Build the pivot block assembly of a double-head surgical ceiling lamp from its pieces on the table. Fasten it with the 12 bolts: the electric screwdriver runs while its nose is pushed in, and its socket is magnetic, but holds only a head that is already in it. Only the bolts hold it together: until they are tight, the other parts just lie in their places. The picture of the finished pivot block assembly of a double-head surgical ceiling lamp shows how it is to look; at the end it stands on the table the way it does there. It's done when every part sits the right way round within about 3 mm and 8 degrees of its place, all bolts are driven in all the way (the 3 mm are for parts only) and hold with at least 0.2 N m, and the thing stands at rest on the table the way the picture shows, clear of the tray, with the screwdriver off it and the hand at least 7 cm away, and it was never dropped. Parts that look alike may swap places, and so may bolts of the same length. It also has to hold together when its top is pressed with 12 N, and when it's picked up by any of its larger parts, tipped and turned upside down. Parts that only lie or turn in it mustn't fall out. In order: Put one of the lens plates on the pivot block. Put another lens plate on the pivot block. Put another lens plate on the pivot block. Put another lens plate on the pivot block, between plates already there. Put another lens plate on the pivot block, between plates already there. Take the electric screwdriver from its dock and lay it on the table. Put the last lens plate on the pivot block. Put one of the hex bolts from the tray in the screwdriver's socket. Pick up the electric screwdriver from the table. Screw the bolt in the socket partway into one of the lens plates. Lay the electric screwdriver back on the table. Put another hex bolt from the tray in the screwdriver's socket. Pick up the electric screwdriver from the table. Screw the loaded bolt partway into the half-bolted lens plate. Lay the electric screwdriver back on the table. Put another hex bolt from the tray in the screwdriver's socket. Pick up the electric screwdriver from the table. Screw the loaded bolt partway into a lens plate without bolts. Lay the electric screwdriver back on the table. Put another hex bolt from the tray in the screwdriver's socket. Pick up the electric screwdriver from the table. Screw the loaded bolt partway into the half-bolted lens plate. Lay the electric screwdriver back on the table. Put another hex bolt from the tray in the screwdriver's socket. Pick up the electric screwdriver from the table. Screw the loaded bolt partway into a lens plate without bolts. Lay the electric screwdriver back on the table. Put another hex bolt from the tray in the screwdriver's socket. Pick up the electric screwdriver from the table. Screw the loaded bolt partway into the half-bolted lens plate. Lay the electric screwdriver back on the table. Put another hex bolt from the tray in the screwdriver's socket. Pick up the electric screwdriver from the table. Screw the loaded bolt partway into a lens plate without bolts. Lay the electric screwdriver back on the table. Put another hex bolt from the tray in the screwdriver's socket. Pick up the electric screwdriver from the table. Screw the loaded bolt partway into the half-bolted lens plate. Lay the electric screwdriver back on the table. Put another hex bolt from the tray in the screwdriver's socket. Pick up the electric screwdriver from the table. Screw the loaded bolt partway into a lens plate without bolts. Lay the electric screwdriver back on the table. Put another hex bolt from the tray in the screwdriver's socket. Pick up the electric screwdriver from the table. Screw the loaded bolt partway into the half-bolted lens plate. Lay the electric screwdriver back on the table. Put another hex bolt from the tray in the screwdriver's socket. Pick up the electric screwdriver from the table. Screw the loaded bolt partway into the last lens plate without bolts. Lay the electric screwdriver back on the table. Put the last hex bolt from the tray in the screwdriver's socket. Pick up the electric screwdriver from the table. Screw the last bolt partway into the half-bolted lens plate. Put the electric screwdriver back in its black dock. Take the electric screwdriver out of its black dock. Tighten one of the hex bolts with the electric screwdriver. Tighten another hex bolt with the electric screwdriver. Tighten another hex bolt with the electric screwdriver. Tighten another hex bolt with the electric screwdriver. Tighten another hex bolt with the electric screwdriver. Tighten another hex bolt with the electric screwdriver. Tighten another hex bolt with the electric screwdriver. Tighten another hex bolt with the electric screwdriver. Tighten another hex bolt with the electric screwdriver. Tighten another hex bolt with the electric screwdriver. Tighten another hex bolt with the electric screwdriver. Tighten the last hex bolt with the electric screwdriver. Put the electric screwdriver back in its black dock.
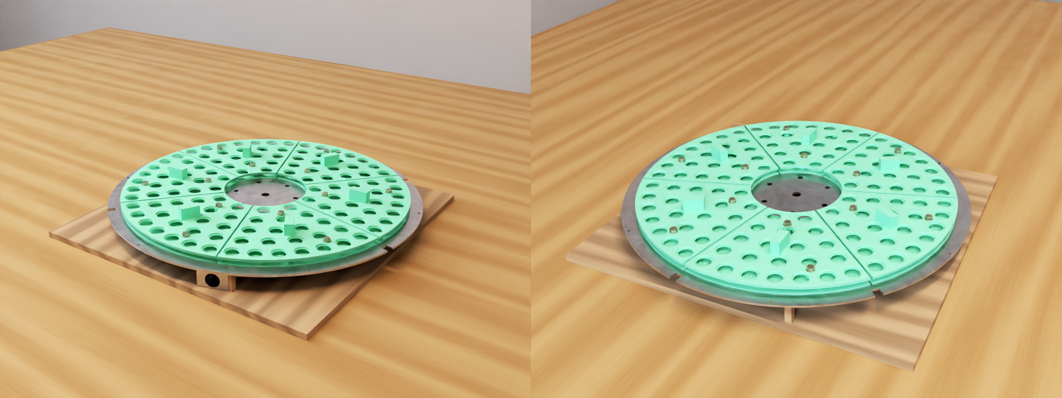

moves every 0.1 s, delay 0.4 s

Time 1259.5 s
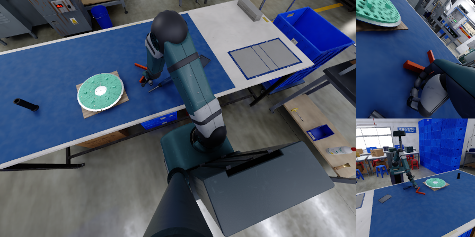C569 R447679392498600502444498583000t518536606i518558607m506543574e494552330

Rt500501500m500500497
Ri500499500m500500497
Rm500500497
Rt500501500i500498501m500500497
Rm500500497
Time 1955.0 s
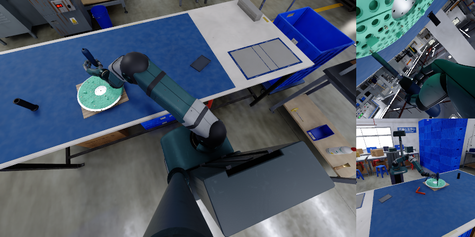C569 R370637400469496595405500469023t516529623i521567625m505567624e466574322

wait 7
R501500500
R501502500
R500503500
hold
R500500500
hold
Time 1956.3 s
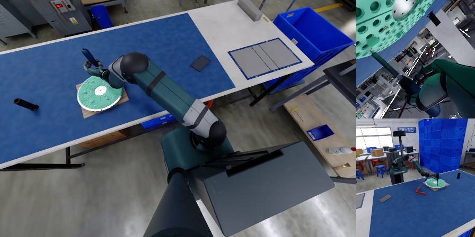C569 R370638400469496595405500469023t516529623i521567625m505567624e466574322

hold
Rt501524491
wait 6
R501502500
R501505500
R500507500
hold
R500505500
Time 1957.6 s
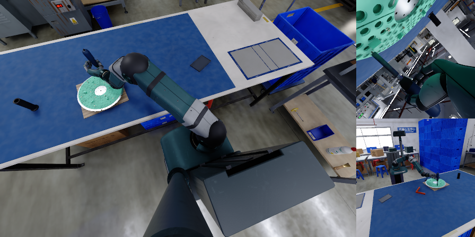C569 R370639400469496595405500469023t516529623i521567625m505567624e466575323

hold
hold
hold
hold
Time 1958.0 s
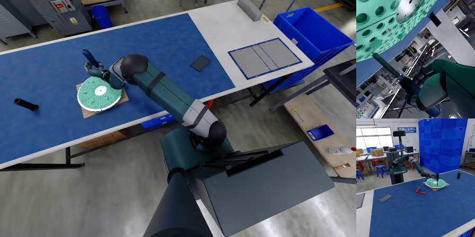C569 R370640400469496595405500469023t515529623i521567625m504568624e466576323

hold
hold
hold
hold
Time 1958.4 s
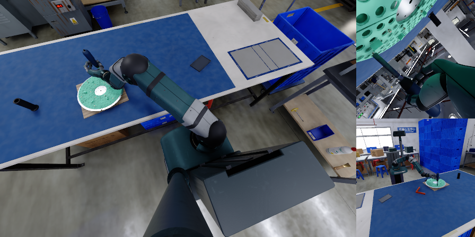C569 R370640400469496595405500469023t515529623i521567625m504568624e466576323

hold
R501504500
hold
hold
